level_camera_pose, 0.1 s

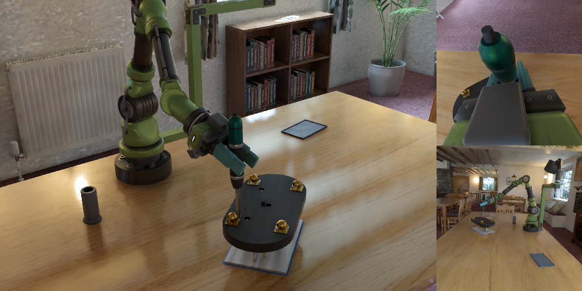R 46 474 947, 70 41 -59, -64 -2 -77, 35. Camera 718, -1 42 91, 100 2 0
R512619487570541441436498423035

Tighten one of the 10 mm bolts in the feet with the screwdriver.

R513619485568546443436500423000
